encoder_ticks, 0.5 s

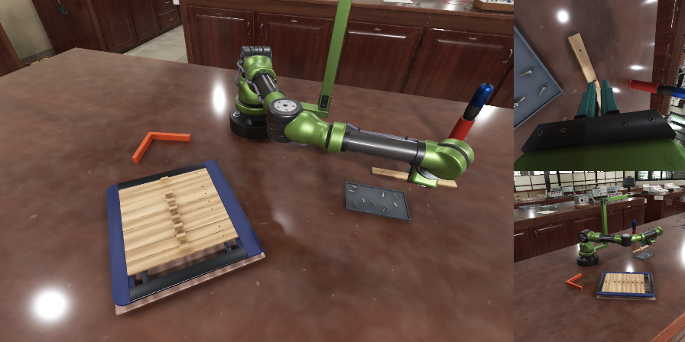R joints -23 92 92 64 -79 106 -30, 156 473 63, -74 8 -67, -66 8 74, 12. Camera 785 231 508, -72 -20 -66, -29 96 2
1786,3100,3097,2778,1151,3257,1705,12

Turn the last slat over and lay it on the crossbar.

1854,3025,3111,3071,989,2989,2392,21
